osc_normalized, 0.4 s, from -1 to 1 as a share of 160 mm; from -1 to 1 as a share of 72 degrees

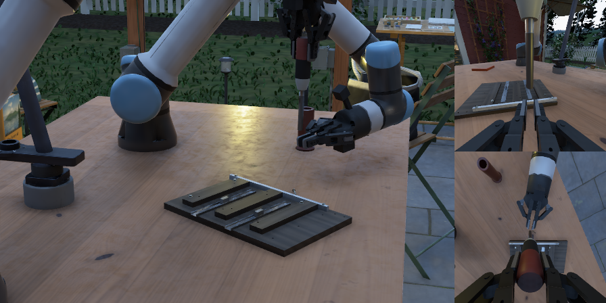R 482 215 1060, 0 0 -100, 87 -50 0, 31. L 498 236 859, -64 -76 -12, -76 65 0, 11. Camera 687 -1263 1324, -23 92 -31, 97 24 0

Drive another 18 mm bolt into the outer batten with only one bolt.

[0.000, -0.260, 0.045, 0.000, 0.000, 0.000, 0.77, 0.072, 0.059, 0.006, -0.016, -0.145, -0.023, 0.71]
